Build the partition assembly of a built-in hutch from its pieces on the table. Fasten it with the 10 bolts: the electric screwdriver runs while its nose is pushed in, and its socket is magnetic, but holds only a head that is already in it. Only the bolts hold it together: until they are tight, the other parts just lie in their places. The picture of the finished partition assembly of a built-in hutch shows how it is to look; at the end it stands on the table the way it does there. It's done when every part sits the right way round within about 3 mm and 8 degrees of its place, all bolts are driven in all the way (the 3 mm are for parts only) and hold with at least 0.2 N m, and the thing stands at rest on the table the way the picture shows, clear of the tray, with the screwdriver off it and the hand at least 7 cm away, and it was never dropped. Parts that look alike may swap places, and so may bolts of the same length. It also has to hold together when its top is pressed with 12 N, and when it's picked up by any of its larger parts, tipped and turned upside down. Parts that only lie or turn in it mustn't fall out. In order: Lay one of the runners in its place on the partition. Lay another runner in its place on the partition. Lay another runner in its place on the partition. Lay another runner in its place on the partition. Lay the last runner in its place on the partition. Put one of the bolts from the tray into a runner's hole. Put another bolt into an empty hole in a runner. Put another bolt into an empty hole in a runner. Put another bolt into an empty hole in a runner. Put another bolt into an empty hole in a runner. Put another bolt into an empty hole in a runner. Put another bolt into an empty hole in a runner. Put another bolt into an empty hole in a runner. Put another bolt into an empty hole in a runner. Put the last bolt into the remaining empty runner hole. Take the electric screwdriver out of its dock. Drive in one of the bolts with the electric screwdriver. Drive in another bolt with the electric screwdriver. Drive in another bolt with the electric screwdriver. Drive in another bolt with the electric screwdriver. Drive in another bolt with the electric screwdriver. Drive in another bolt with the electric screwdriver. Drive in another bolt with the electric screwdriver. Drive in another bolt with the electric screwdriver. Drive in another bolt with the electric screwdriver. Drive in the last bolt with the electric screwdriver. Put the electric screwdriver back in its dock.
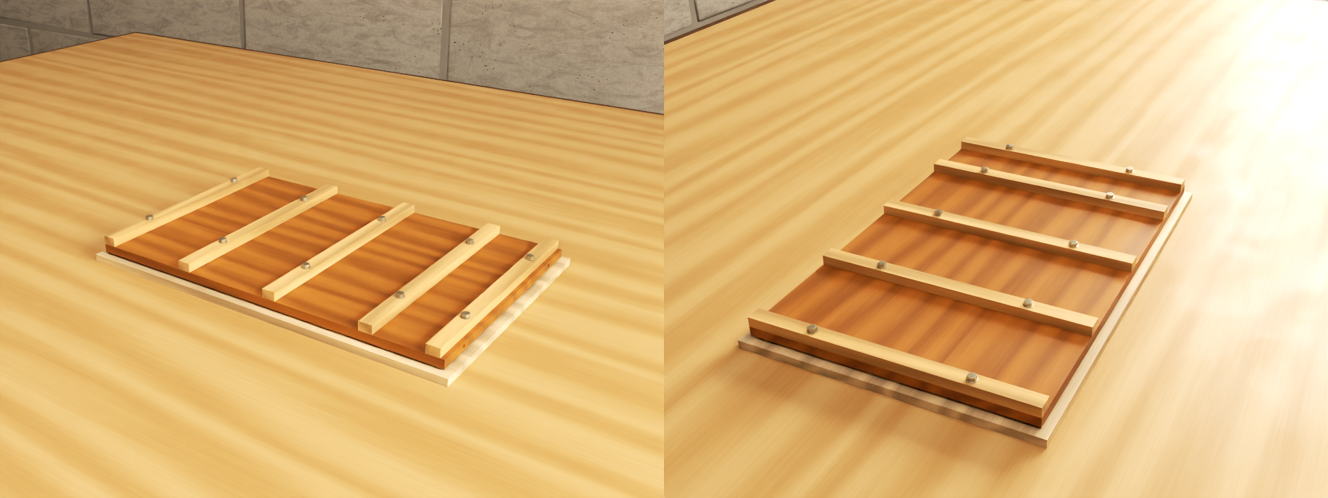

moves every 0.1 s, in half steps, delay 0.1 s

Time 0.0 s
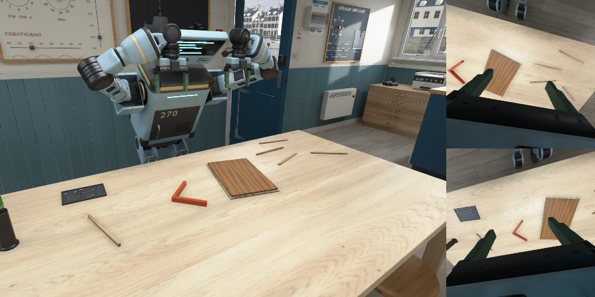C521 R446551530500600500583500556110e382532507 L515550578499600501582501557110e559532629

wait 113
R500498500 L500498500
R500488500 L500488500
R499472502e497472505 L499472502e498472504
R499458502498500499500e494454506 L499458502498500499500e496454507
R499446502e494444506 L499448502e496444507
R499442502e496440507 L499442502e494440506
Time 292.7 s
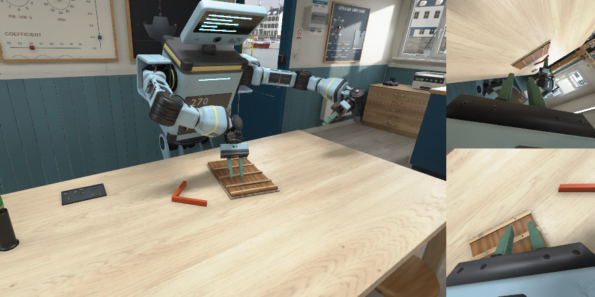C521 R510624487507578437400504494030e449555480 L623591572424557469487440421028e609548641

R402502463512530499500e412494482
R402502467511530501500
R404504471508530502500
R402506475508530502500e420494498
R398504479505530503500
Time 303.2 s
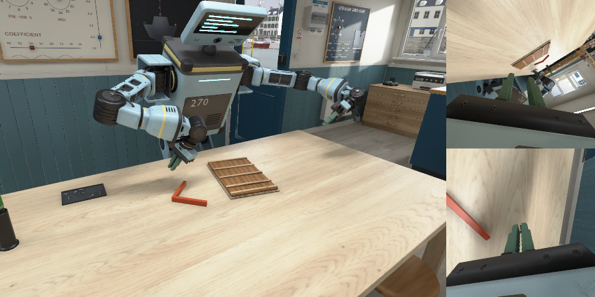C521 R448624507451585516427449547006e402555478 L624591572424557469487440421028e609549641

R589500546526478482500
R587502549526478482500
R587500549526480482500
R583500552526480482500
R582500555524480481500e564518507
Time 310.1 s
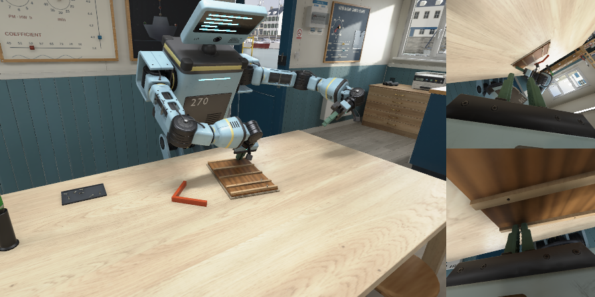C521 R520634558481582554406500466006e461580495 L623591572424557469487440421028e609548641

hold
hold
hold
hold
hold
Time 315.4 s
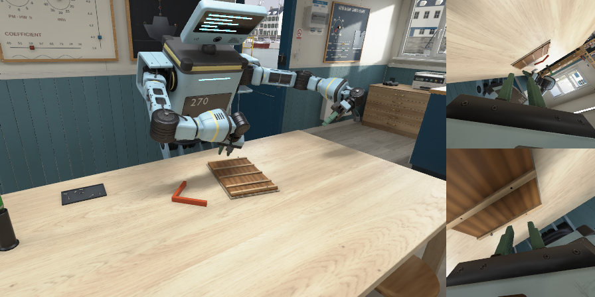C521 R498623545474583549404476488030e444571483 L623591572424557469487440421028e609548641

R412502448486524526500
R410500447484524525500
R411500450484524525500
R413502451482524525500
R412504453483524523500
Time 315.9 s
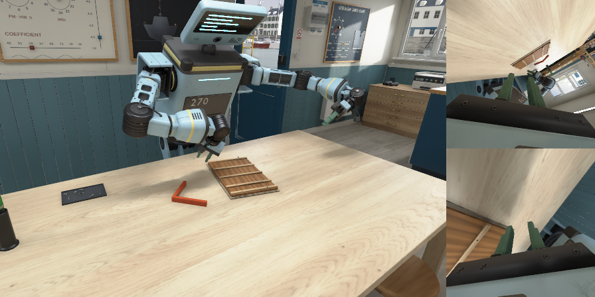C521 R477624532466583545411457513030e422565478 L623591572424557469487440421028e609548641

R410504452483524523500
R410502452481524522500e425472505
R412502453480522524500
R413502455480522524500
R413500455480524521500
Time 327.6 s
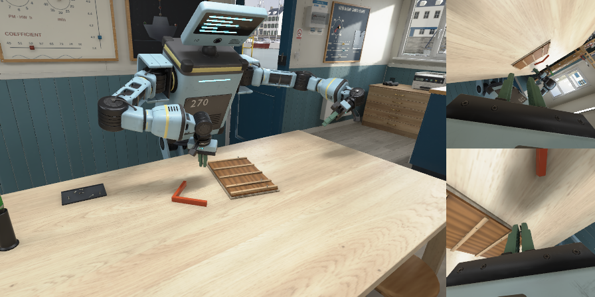C521 R480624516499594535401494511006e407561478 L623591572424557469487440421028e609549641

R539500587522470501500
R538502586520470501500
R538504586519472503500e586528512
R530510575517478502500
R520520556511484501500
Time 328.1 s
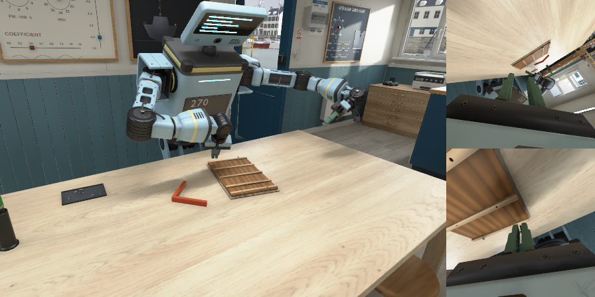C521 R491624540486585551402494482006e430570479 L623591572424557469487440421028e609549641

R512524533506492501500
R504522514
R499520502
R498512499
R500506500500498500500
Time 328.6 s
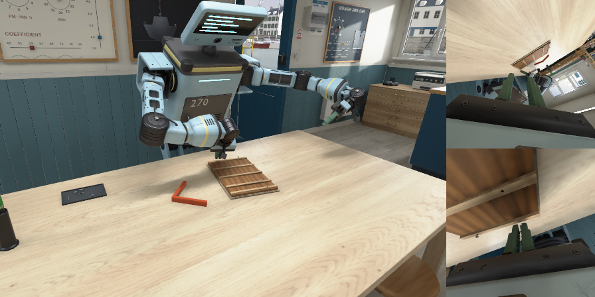C521 R494629549481582554403494475006e437575483 L623591572424557469487440421028e609549641

hold
R500500500500500500500
hold
hold
hold
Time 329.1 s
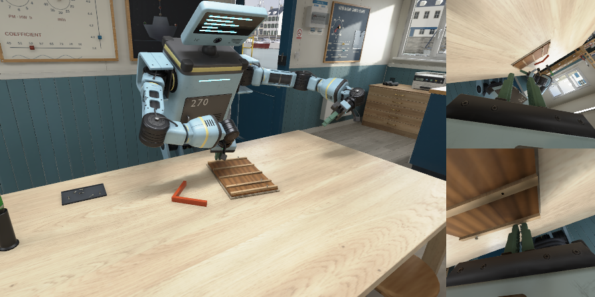C521 R494631549480582554404494474006e437575483 L624591572424557469487440421028e609549641

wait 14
R500502500
R500504500
R500506500
R500506500
R500506500
hold
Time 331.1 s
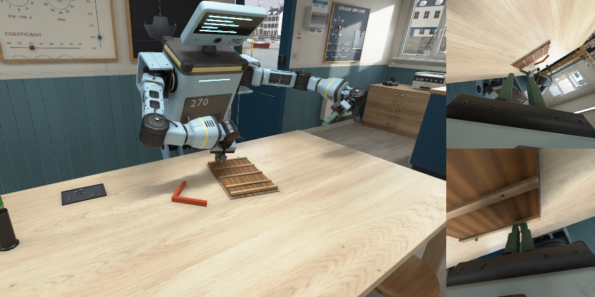C521 R494631549480582554404494474006e437576483 L623591572424557469487440421028e609549641

R500502500
hold
hold
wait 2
R499502502
R498502499
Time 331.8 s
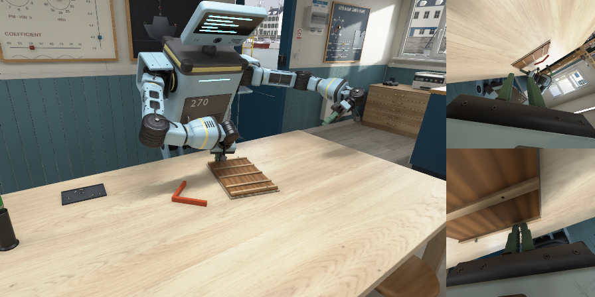C521 R494632549480582554404494474006e437576483 L623591572424557469487440421028e609549641

hold
R499500497
R501500498
hold
hold
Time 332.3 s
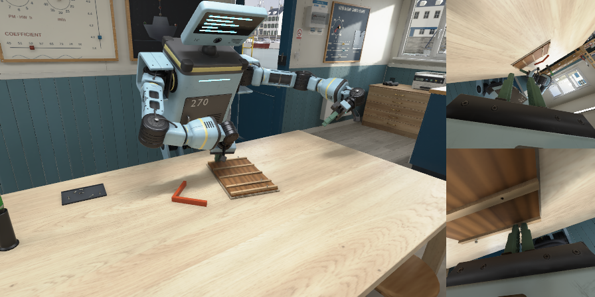C521 R494632548481582554404494474006e437576483 L624591573424557469487440421028e609549641

hold
hold
hold
hold
R500502500
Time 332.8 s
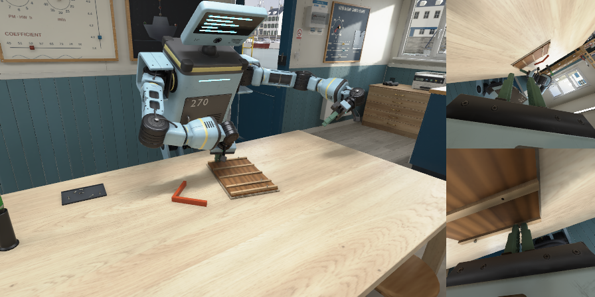C521 R494632548481582554404494474006e437576483 L623591572424557469487440421028e609549641

R500504500
R500506500
hold
R500504500
hold
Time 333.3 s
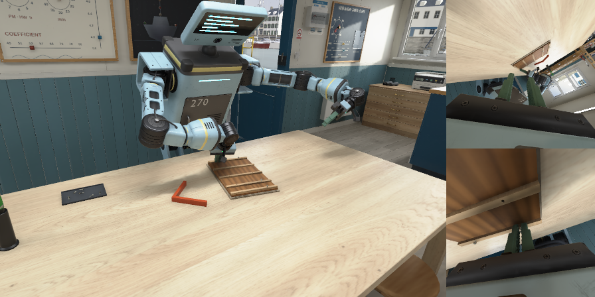C521 R494633548480582554404494474006e437577483 L623591572424557469487440421028e609549641

hold
hold
hold
hold
hold
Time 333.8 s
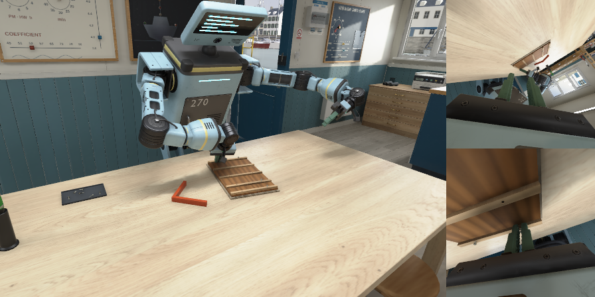C521 R494634548481582554404494474006e437577483 L623591572424557469487440421028e609549641

hold
hold
hold
hold
hold
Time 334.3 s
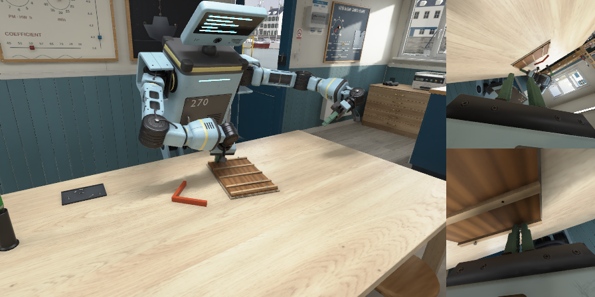C521 R494634548481582554404494474006e437577483 L623591572424557469487440421028e609549641

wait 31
R500500500500500500514
R500500500500500500507
hold
hold
R500498500
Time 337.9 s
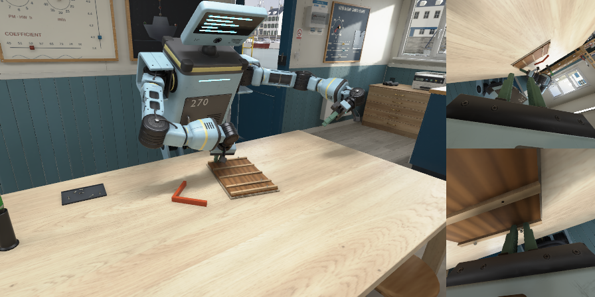C521 R494634548481582554404494474013e437577483 L623591572424557469487440421028e609549641

R500494500
R498486499
R498476495
R495466484496500498517
R485464460492498493500
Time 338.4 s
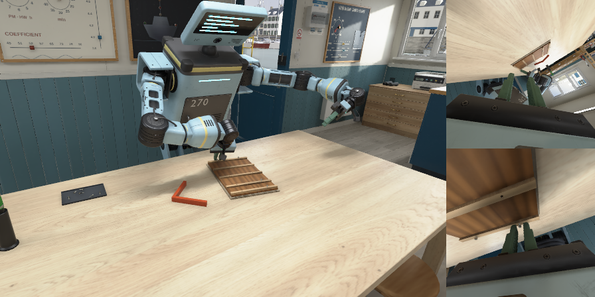C521 R494630547481582554404494474015e436575483 L624591572424557469487440421028e609549641

R476470435489498492500
R467484414483498489500
R460494401480496487500
R454498400480496487500e420460489
R452500404479496489500
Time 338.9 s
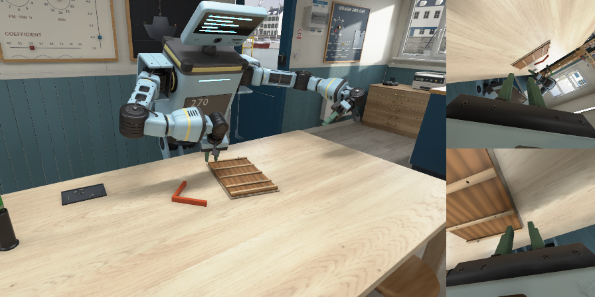C521 R485624526489591541404500472030e422566478 L623591572424557469487440421028e609549641

R447502405477496488500
R442502410477494488500
R441506416477496488500
R441506420477496488500
R440504422477494488500
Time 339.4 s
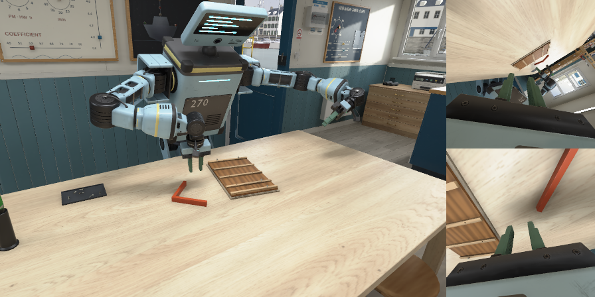C521 R470625501499598521405506468030e397558480 L623591572424557469487440421028e609549641

R438502426479494489500e417472535
R435504431479496489500
R432504436477496488500
R431504442477496488500
R428500448476496489500
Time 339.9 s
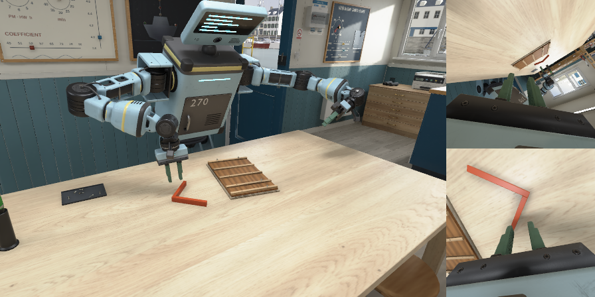C521 R452626482510599500408509462030e375552490 L623591572424557469487440421028e609549641

R425500453476496489500
R422502456476496489500
R418502458476496489500
R416502462476496489500e444472574
R417500469476496489500
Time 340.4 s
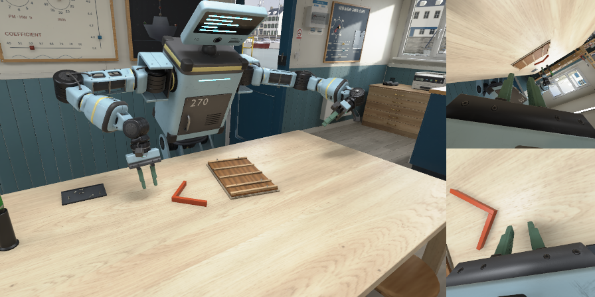C521 R431626469521596479411509456030e356544507 L623591572424557469487440421028e609549641

R416498475476496489500
R412496478476496489500e464468576
R407502482478496490500
R405500487476496489500
R407500495478496490500
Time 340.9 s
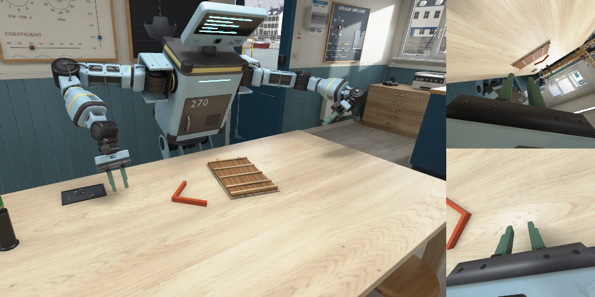C521 R407626463531586460414508450030e345536528 L623591572424557469487440421028e609549641

R419498499480498491500
R428498500481498492500
R426498499482498495500
R420498500482498495500e517452482
R418498504481498492500
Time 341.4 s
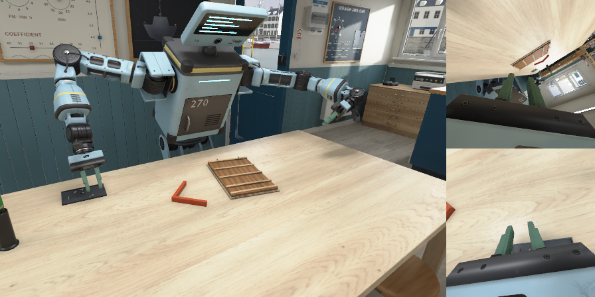C521 R384626463537575446415504447030e344523535 L624591572424557469487440421028e609549641

R413504510480498491500
R410510515479498493500
R427518513482498495500
R451524510488498496500
R475526505495500497500
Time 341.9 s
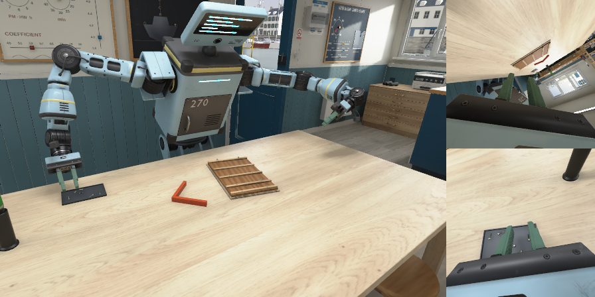C521 R363628466543563435417500444030e345522533 L623591573424557469487440421028e609549641

R493526501
R500520500
R500510500
hold
hold
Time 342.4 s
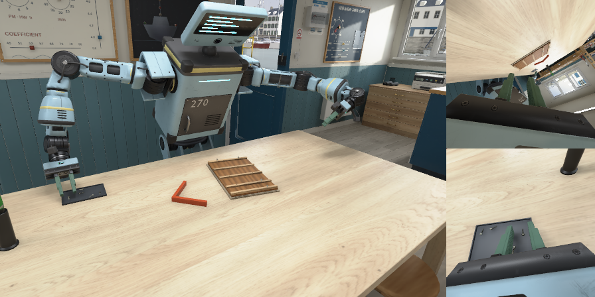C521 R360633466544561434417500445030e345528529 L623591572424557469487440421028e609549641

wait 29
R500500500500500500483
R498502499500502500500
R497506501500506500500
R499508502500506500500
R500508500500504500500
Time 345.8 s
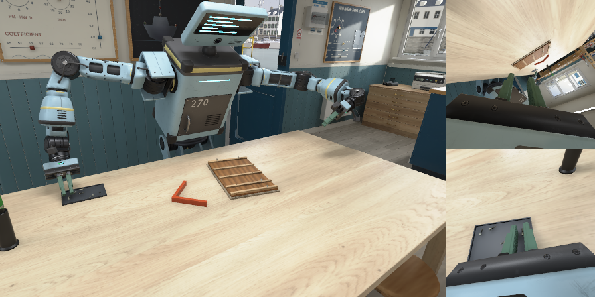C521 R360634466542561433416500446013e345528530 L623591572424557469487440421028e609549641

R500510500
R499510502
R499506502
R500504500
R500502500
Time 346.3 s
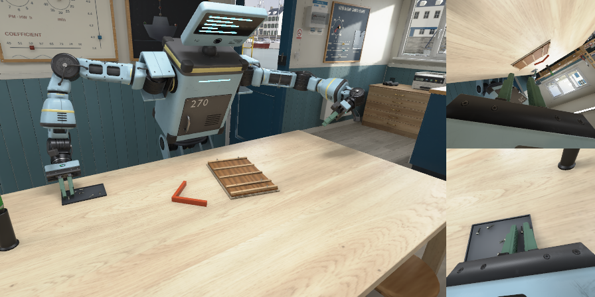C521 R360636466541561433415500448013e345530529 L623591572424557469487440421028e609549641

hold
R500500500500500500487
hold
R500500500
hold
